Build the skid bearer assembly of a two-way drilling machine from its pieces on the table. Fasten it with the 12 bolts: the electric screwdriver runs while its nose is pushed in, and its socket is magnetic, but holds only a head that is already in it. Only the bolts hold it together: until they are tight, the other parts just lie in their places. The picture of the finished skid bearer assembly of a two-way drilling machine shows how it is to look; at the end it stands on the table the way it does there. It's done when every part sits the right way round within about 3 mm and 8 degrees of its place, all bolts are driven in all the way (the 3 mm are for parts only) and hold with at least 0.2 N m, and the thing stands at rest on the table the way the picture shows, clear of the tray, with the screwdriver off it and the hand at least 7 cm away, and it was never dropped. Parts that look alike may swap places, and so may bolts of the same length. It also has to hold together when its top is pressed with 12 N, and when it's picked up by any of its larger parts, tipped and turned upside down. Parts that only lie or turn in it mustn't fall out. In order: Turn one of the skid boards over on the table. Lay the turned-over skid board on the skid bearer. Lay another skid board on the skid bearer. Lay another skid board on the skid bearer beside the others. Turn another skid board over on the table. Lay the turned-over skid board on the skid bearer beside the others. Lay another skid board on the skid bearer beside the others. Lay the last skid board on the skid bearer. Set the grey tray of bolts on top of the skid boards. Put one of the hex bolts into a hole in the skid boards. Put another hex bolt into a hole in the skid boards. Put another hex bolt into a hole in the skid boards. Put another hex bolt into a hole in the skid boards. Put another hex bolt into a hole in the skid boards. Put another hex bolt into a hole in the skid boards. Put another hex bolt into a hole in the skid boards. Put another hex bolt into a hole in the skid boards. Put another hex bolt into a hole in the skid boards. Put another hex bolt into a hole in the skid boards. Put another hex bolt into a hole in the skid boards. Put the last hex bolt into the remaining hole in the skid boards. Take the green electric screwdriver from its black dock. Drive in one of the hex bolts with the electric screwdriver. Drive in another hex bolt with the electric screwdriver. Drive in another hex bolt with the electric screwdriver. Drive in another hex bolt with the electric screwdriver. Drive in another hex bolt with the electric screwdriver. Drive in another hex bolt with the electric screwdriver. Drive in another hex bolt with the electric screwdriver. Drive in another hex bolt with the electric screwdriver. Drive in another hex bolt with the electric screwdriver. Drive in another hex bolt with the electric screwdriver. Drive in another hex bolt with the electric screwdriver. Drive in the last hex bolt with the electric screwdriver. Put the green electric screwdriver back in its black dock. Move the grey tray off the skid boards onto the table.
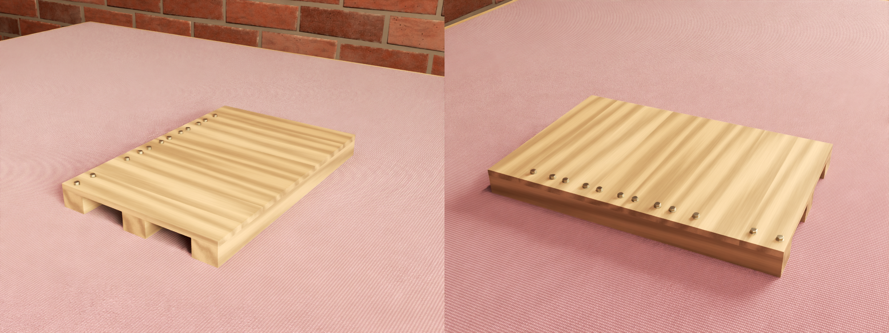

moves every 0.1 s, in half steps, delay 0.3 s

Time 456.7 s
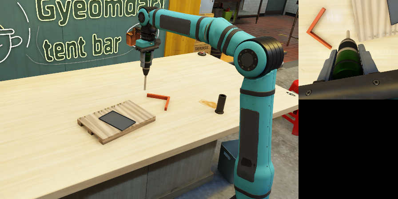C528 R499623562500600501428500431038

R429550494
R454540493
R478526496
R492512498
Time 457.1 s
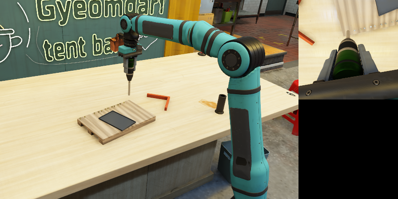C528 R482632561500600500428500431038

R500504500
hold
hold
hold
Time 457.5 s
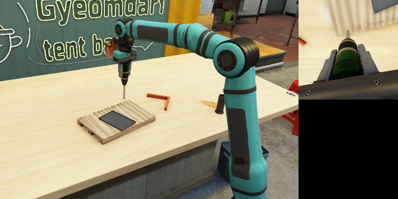C528 R479636560499600501428500431038

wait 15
R501498498
R501500498
R503502497
R503504497
R503506497
R503508497
